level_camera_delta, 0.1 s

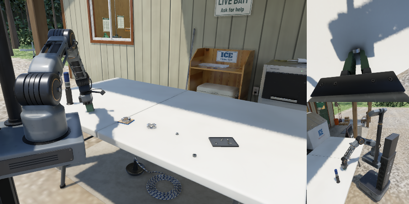R -389 459 1204, 15 99 2, 21 -1 -98, 15. Base. Camera 475, 0 32 95, 100 0 0

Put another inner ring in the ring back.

R498502499500500502498 B500500500
